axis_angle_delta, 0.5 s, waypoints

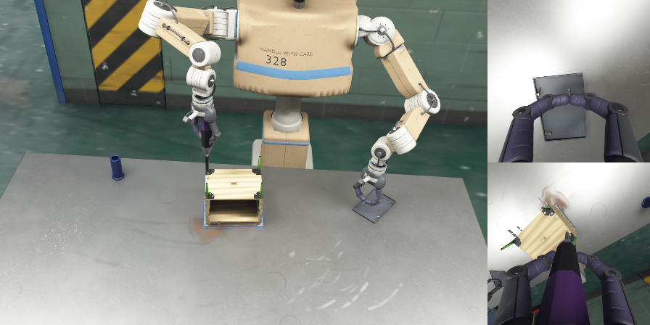R 376 -284 315, -5 3 -100, -61 -80 1, 26, tips 0 -26 145, 0 17 146. L 358 280 39, 10 -10 -99, -69 -73 0, 0, tips 0 8 129, 0 -6 130. Base. Camera 1726 -138 1416, -75 -1 -66, -4 100 3

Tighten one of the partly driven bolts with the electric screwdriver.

right position: 0.2 -0.1 0.1; rotation: -0.01 -0.03 -1.00 2.8; gripper: 1.1; thumb: 0.0 2.6 -1.1; index: 0.0 -3.8 -2.3
left position: 0.0 0.0 0.0; thumb: 0.0 -0.2 -0.1; index: 0.0 0.3 -0.2
base: 0.0 0.0 0.0
